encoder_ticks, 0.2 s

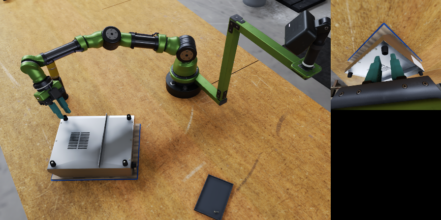R joints 31 73 65 38 -75 119 -149, 546 -51 109, -16 42 -89, -92 -38 -2, 25. Camera 634 804 997, -36 -55 -75, -83 56 -1
2406,2875,2785,2486,1199,3404,352,25

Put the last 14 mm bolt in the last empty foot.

2418,2863,2823,2537,1183,3386,400,25
